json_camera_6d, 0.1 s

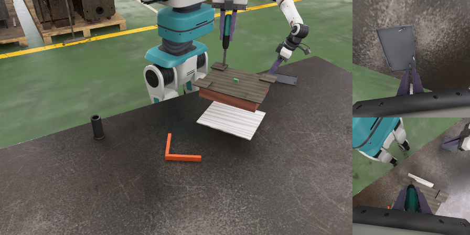R 203 -326 1252, 1 79 61, 97 14 -20, 27. L 485 -227 1602, -34 67 65, -37 54 -75, 8. Base. Camera 802, 0 -81 -59
{"right": {"position": [0.203, -0.326, 1.252], "rotation": [0.247, -0.594, 0.765, 0.969, 0.143, -0.201], "gripper": 0.027}, "left": {"position": [0.485, -0.227, 1.602], "rotation": [0.864, 0.499, -0.063, -0.369, 0.544, -0.754], "gripper": 0.008}, "base": [0.000, 0.000, 0.000]}

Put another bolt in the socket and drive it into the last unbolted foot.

{"right": {"position": [0.203, -0.326, 1.252], "rotation": [0.247, -0.594, 0.765, 0.969, 0.142, -0.202], "gripper": 0.000}, "left": {"position": [0.489, -0.222, 1.608], "rotation": [0.872, 0.459, -0.170, -0.425, 0.538, -0.728], "gripper": 0.009}, "base": [0.000, 0.000, 0.000]}
